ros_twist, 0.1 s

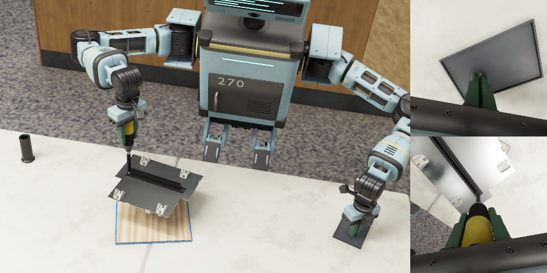R 452 -329 277, 0 0 -100, 81 -58 0, 35. L 440 431 16, 0 0 -100, -55 84 0, 3. Base. Camera 1718 47 1291, -79 -9 -60, -16 98 7

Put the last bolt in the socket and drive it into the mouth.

right_twist: {linear: {x: -0.009, y: 0.000, z: -0.031}, angular: {x: 0.00, y: 0.00, z: 0.00}}
right_gripper: {position: 0.025}
left_twist: {linear: {x: -0.001, y: -0.049, z: 0.044}, angular: {x: -0.17, y: 0.00, z: 0.08}}
left_gripper: {position: 0.000}
cmd_vel: {linear: {x: 0.000, y: 0.000}, angular: {z: 0.00}}
